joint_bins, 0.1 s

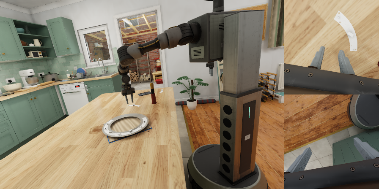R joints 90 47 -113 120 -70 -11 112, 421 -309 144, 0 0 -100, -76 65 0, 110. L joints 65 69 -91 79 -64 -4 -78, 426 590 64, 0 0 -100, 5 -100 0, 36. Torso joints 796. Base. Camera -700 818 440, 92 -28 -28, -33 -93 -15

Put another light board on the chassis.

128 128 128 128 128 128 128 255 131 121 127 124 126 128 115 83 128 128 128 128
